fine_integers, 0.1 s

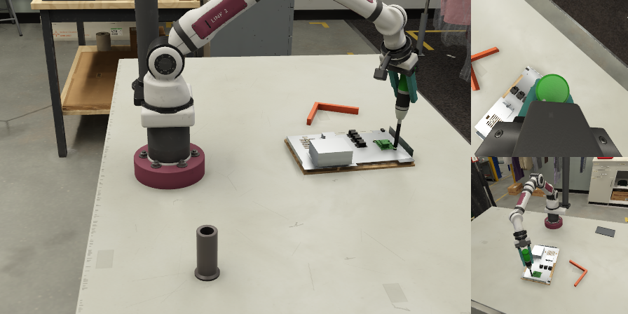R 590 54 924, 39 31 -87, 62 -78 0, 33. Camera 1 -1324 1496, 11 88 -47, 99 -11 2
58995,5437,92389,-27159,-9510,-7217,3330

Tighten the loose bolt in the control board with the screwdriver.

59043,5321,92264,-28179,-7315,-7513,2371
